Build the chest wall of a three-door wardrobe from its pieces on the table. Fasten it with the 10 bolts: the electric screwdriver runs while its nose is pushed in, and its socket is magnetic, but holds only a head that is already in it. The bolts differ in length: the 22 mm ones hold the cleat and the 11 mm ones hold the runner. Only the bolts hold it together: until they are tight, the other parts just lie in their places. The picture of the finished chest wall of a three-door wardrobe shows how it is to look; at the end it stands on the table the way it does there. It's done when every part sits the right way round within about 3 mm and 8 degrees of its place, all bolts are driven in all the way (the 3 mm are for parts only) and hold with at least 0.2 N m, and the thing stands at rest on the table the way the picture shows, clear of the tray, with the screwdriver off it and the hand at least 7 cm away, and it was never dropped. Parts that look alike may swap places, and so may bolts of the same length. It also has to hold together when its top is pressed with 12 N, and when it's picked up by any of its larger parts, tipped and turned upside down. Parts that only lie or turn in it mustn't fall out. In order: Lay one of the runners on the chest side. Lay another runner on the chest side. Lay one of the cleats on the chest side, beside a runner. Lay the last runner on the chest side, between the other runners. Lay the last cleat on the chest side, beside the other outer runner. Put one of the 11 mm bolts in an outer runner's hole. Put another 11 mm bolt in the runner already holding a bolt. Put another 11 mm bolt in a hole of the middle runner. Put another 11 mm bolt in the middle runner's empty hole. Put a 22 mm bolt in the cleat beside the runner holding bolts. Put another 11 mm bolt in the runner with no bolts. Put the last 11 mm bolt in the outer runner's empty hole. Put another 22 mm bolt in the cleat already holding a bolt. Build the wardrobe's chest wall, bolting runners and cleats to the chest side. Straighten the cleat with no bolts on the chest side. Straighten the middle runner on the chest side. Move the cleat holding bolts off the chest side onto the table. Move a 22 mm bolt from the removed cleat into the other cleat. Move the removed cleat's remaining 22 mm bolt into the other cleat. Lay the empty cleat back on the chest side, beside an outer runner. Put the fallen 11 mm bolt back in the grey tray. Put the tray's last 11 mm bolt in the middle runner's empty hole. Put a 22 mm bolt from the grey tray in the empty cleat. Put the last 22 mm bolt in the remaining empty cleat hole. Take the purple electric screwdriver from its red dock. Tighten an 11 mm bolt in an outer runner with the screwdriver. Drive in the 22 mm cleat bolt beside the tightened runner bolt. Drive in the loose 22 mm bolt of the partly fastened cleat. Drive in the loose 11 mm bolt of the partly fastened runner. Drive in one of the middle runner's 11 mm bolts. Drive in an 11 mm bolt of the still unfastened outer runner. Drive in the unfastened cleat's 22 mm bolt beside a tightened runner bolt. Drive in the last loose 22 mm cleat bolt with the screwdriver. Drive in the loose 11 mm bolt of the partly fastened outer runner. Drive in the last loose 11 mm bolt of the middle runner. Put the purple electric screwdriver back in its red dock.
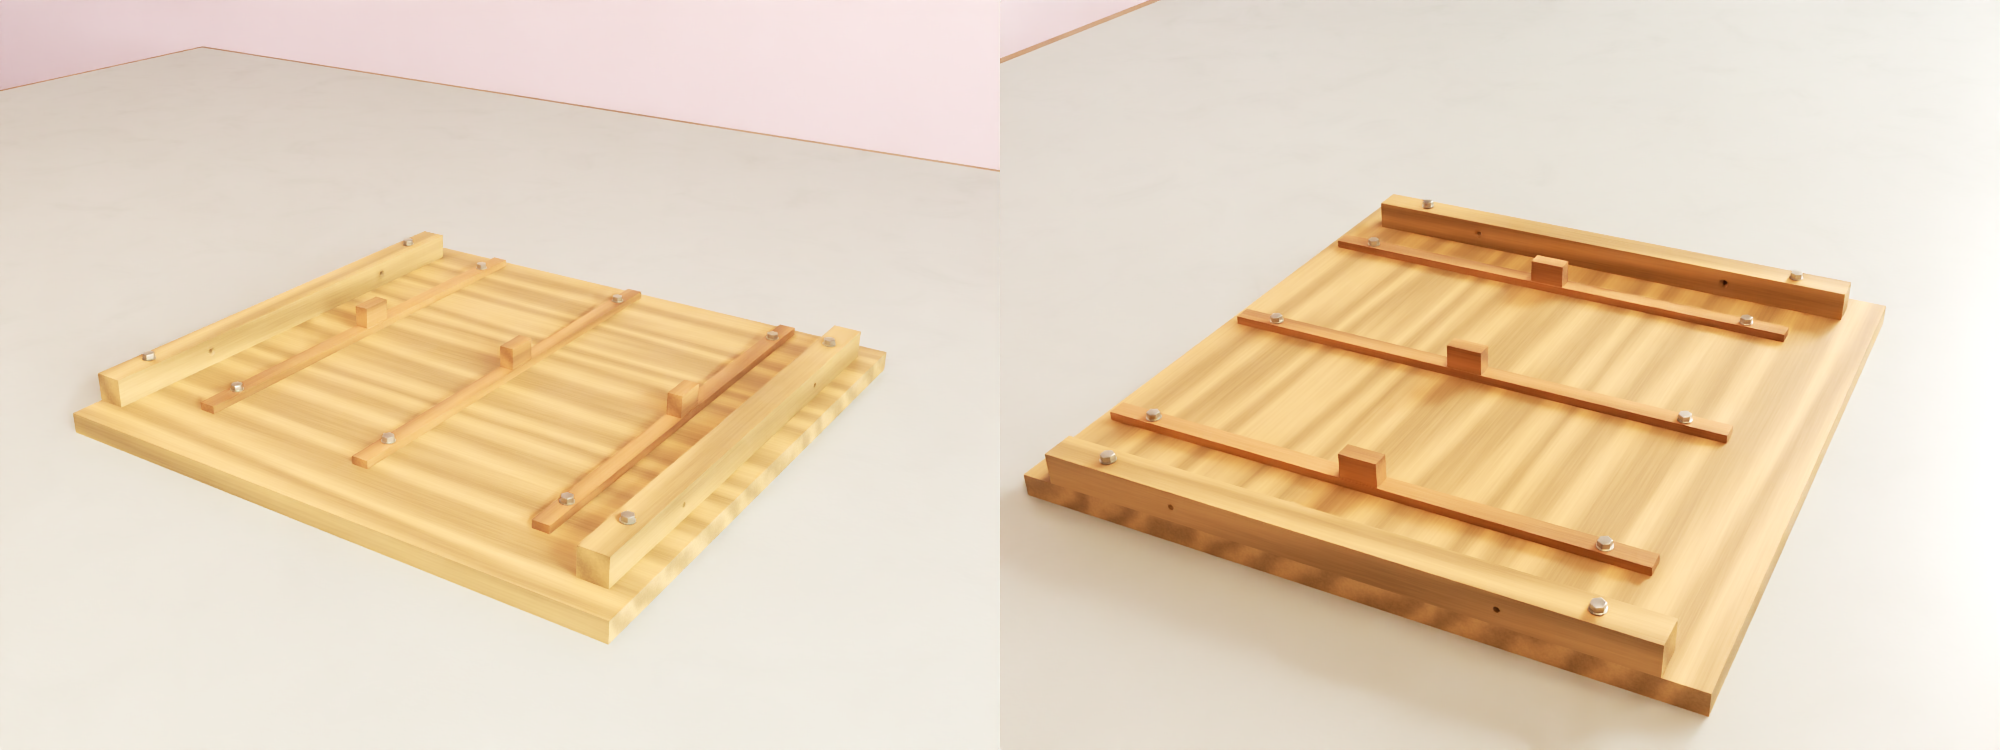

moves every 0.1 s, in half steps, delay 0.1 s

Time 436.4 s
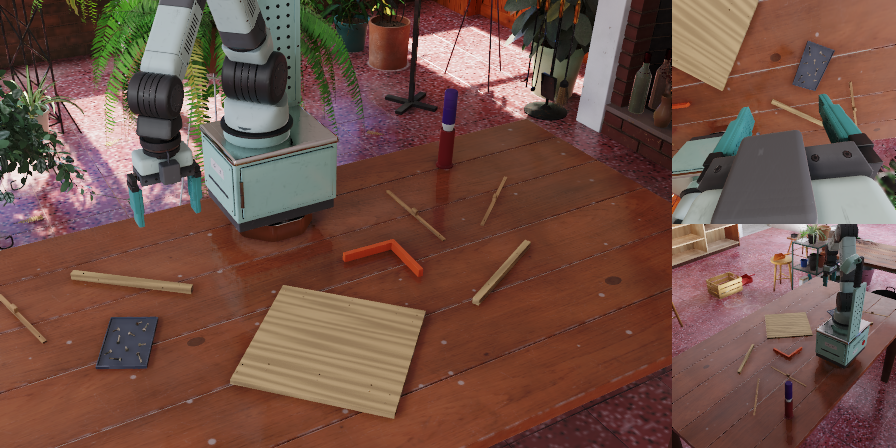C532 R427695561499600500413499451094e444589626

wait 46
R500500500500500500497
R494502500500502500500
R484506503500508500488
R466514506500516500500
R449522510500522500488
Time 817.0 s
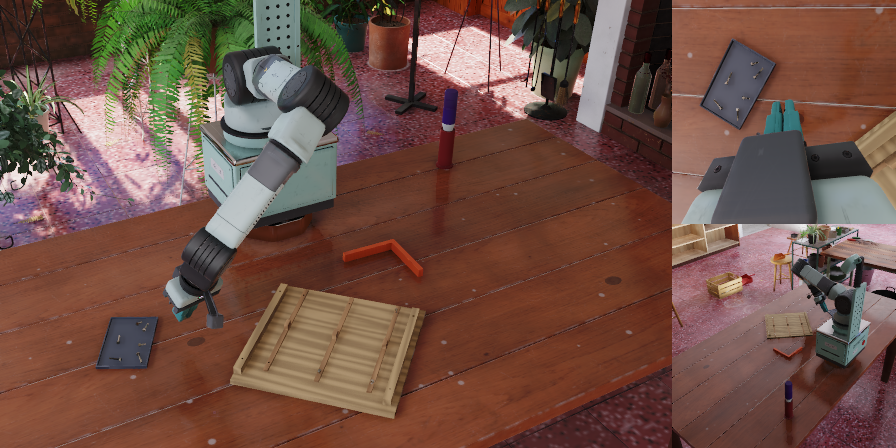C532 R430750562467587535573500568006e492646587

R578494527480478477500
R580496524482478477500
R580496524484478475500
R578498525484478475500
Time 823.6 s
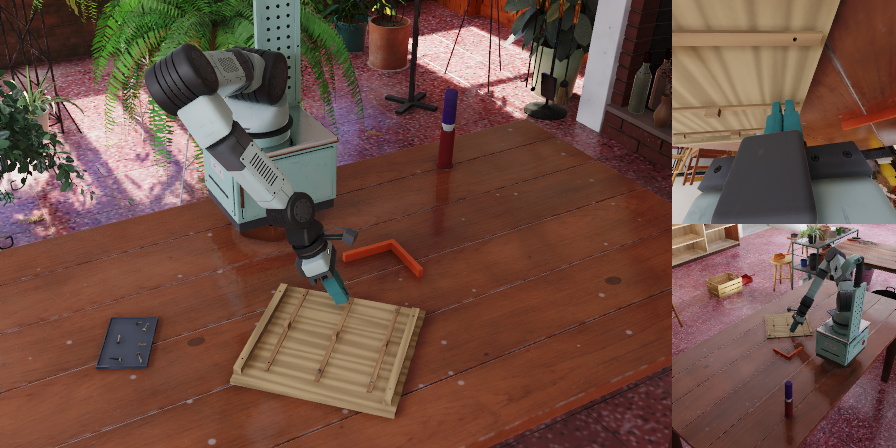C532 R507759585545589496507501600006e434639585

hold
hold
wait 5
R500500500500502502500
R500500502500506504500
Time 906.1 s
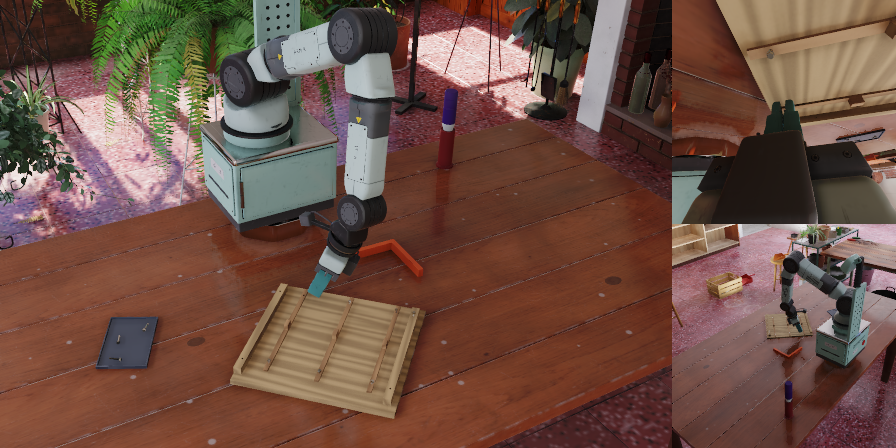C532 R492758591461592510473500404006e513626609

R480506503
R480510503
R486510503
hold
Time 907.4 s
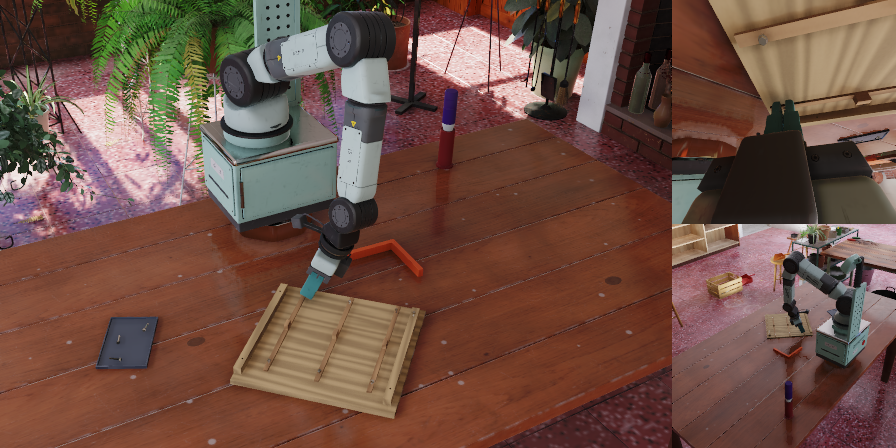C532 R488760591461592510474500404006e512627608

hold
R500500500
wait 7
R500502500
R500504500
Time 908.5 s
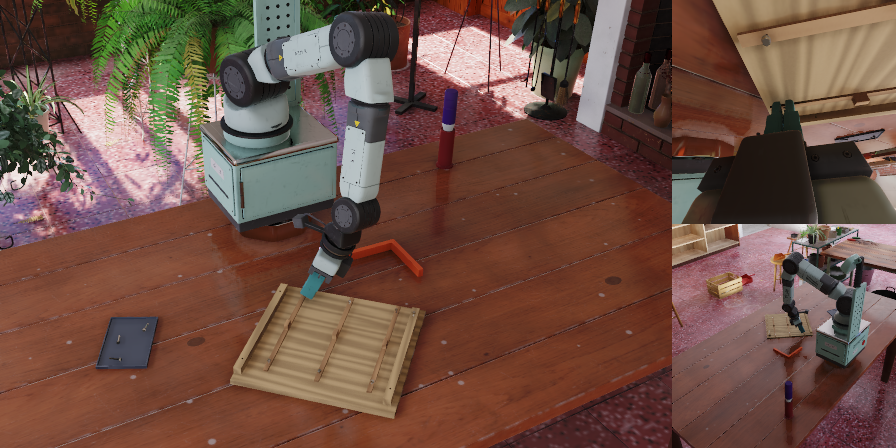C532 R488759591460591510476500403006e514628609

hold
R500502500
R500502500
R500504500
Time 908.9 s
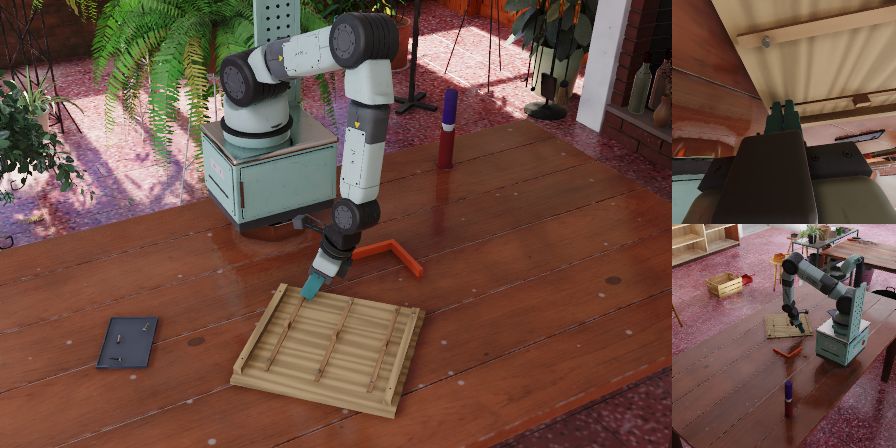C532 R488760591460591510476500403006e514628609

hold
R500502500
hold
hold
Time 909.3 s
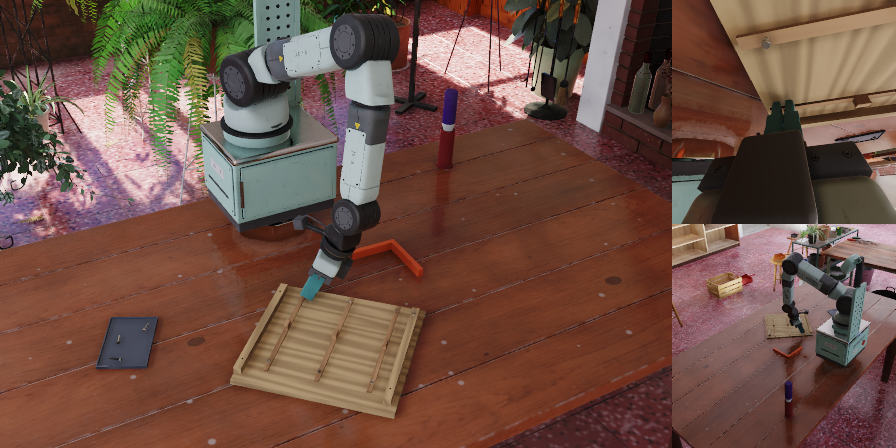C532 R488760591459591510476500403006e514629609

hold
hold
hold
R500504500
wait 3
Re487498489
hold
hold
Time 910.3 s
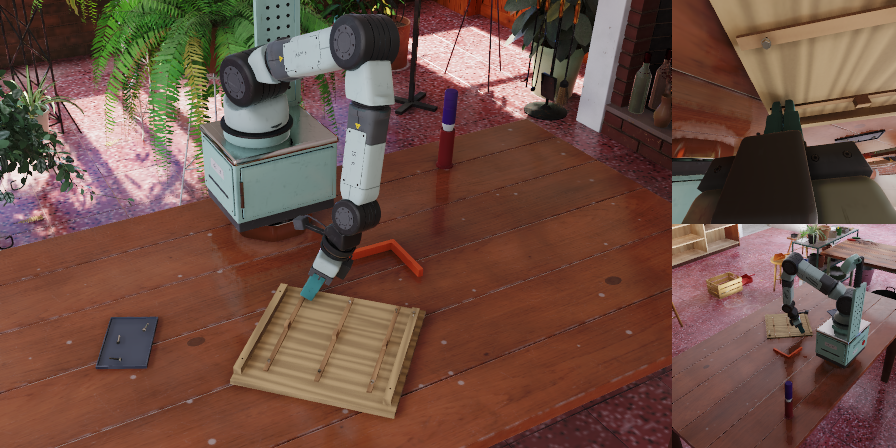C532 R488760591459591510476499403006e513629608

hold
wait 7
R500502500
R500498500
R500496500500502498500
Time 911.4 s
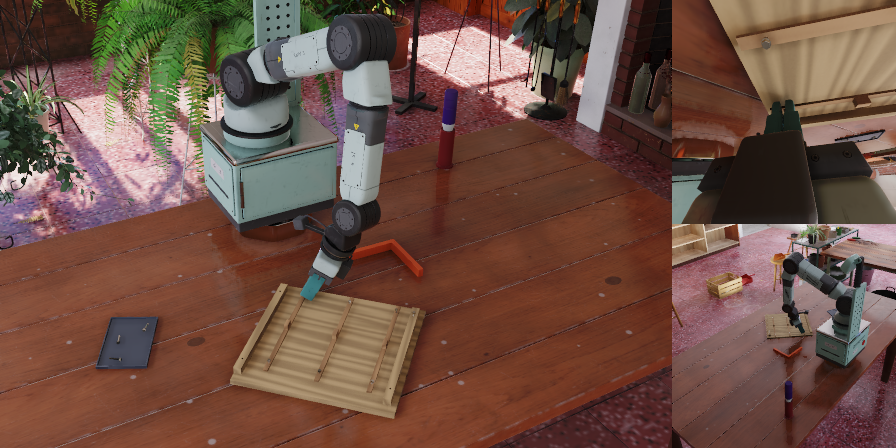C532 R488760591459591510476499403006e512628607

R500498500500504496500
R500502502500504496500
hold
hold
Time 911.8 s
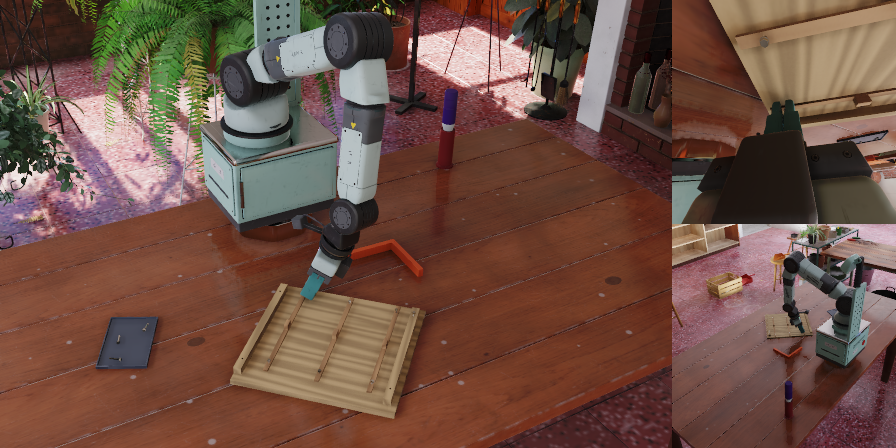C532 R488760591461592510474500403006e511627607

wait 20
R500498498
R500496498500502498500
R500494498498502496500
hold
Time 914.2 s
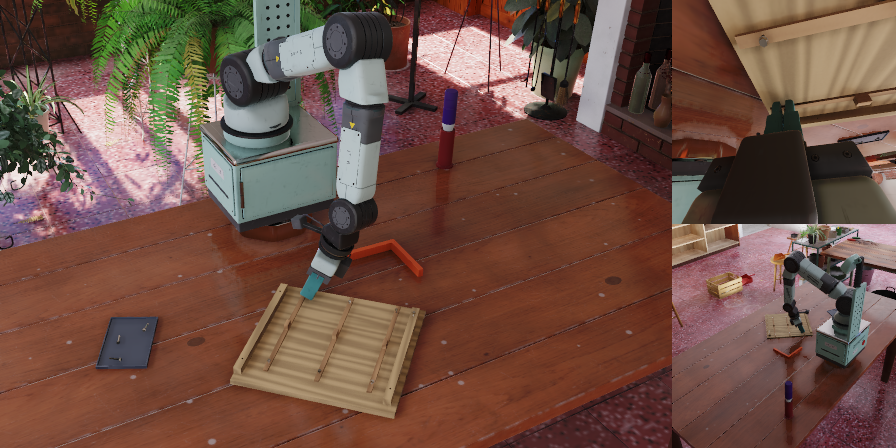C532 R488760591462592510473500404006e510627606

R500498500
hold
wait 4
R500500500500502500500
R500500500500508498500
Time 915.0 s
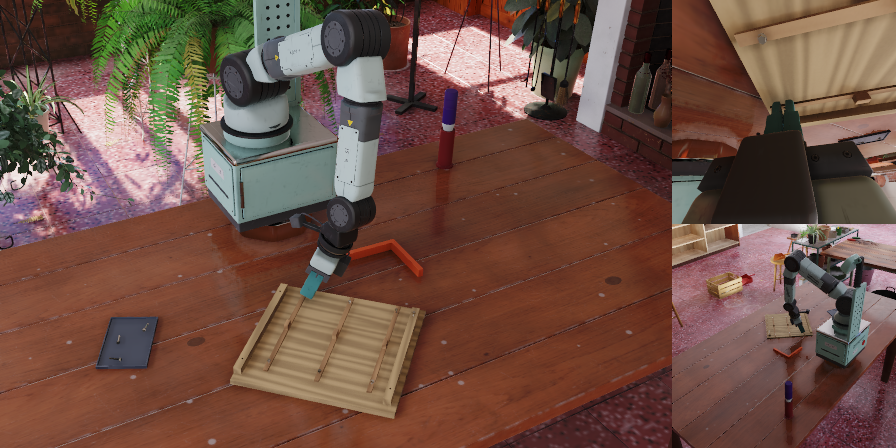C532 R488759591463592510473499404006e510626607

R500500500500512498500
R500500500500510498500
hold
hold
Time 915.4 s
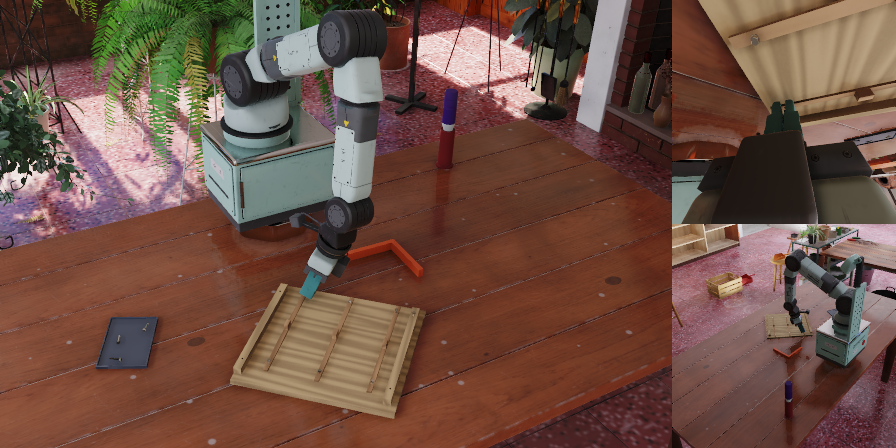C532 R488759591465593512467500406006e508626605

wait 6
R500502500
hold
R500502500
R500502500
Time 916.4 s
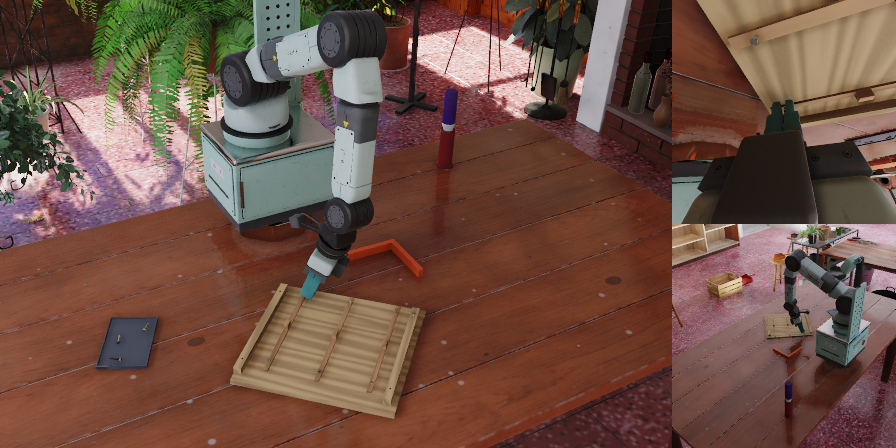C532 R488760591465593512467500406006e508626605

R500504500
hold
R500502500
R500502500
R500504500
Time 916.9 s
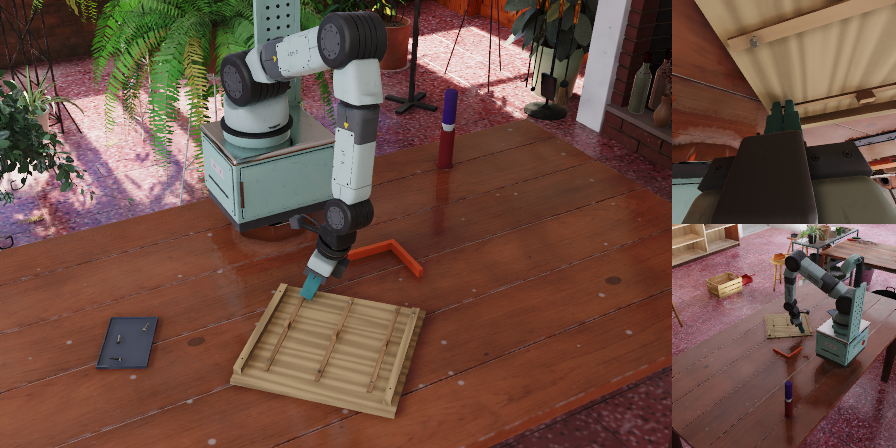C532 R488760591465593512467500406006e508627605

hold
R500502500
hold
hold
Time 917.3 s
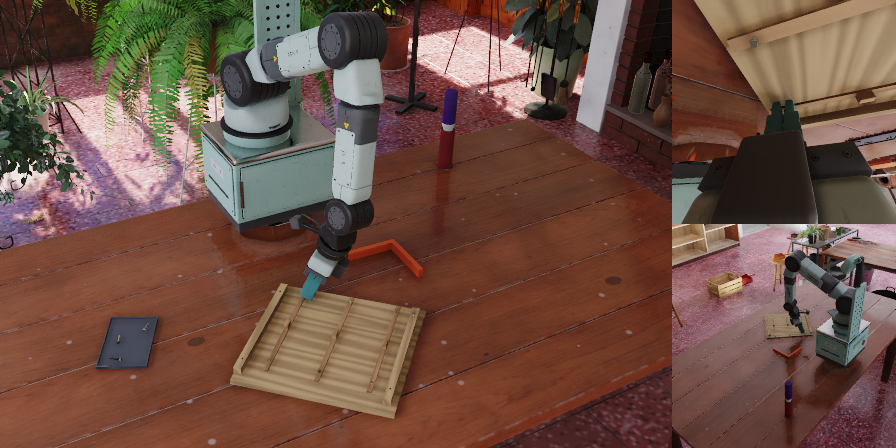C532 R488760591465593512467500406006e508627605

hold
R500504500
hold
hold
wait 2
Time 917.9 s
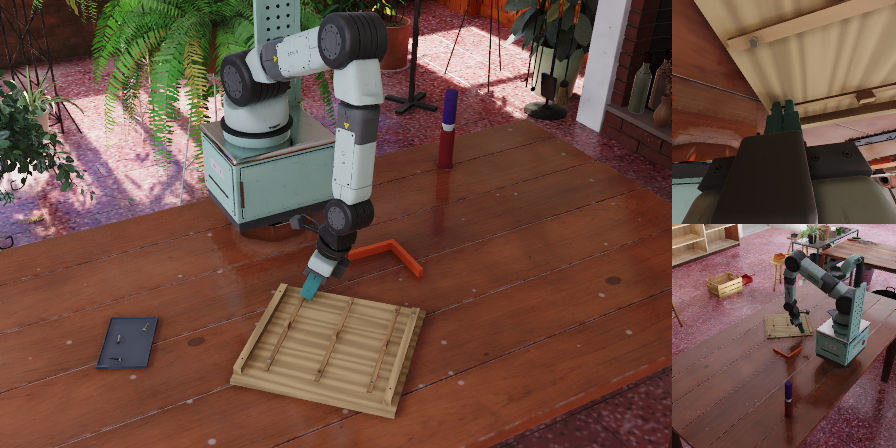C532 R488760591465593512467500406006e508627605

Re489500491
hold
hold
hold
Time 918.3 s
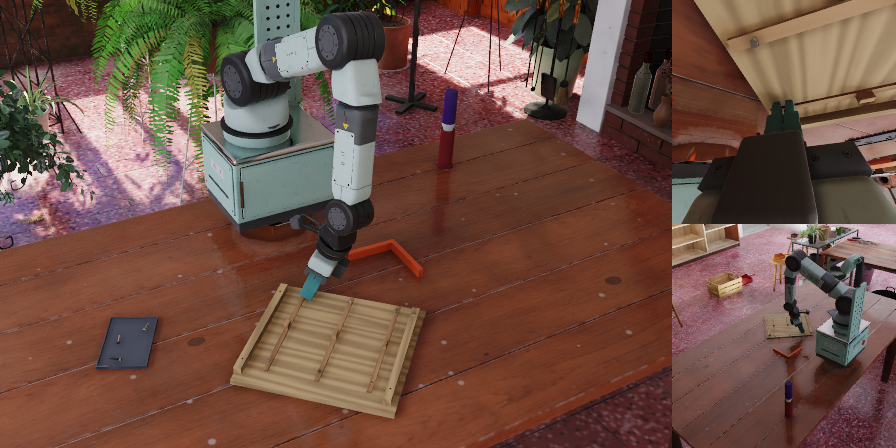C532 R488760591465593512467500406006e507627604

hold
hold
hold
hold
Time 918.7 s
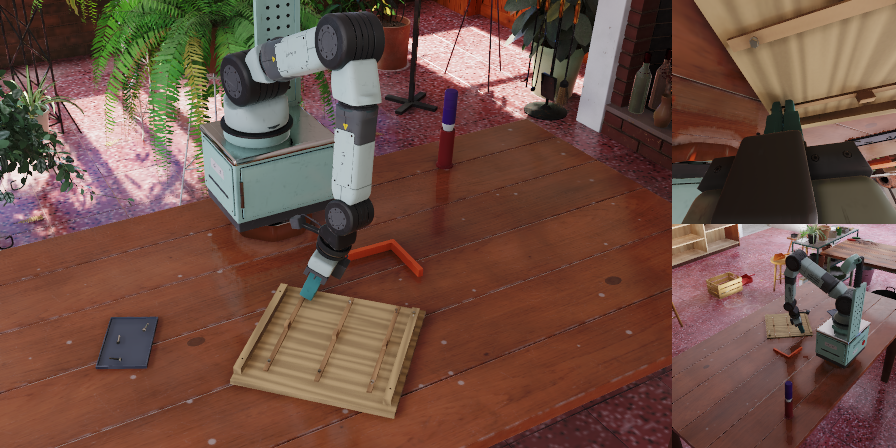C532 R488760591465593512467500406006e507627604

hold
hold
hold
R500500500
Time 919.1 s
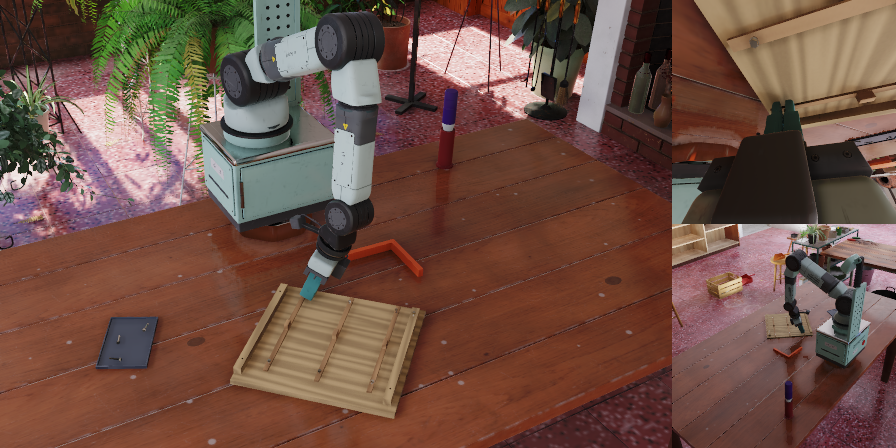C532 R488760591465593512467500406006e507627604

R500498500
R500498500500494502500
R502498502502486506500
R502500502502488506500
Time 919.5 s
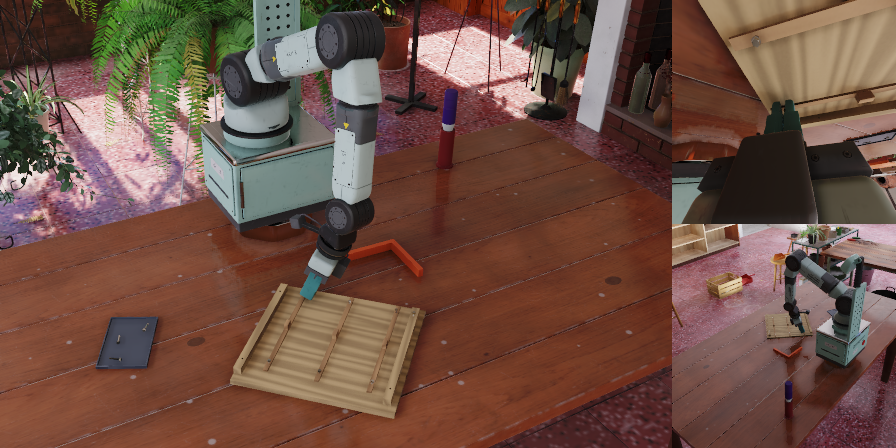C532 R488760591464593511469500405006e507626604

hold
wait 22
R500498498
R500496498500500498500
R500496498
